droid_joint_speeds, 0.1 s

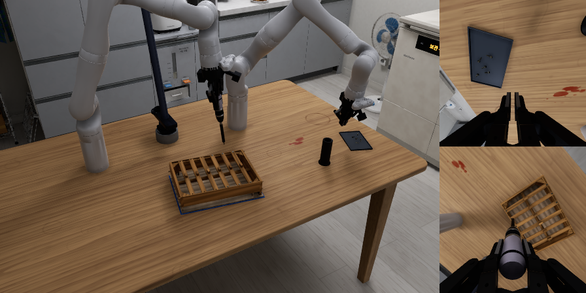R joints 63 21 14 80 -9 73 -3, 334 82 311, 1 13 -99, 71 -70 -8, 31. L joints -32 40 1 88 14 62 33, 410 645 114, -27 10 -96, -14 -99 -6, 6. Camera 1466 -515 955, -74 39 -55, 48 88 -1

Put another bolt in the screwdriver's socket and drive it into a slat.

[0.01, -0.04, -0.07, 0.12, 0.18, 0.15, 0.37, 0.75, -0.40, 0.22, -0.31, -0.17, 0.54, -0.15, 0.86, 0.91]
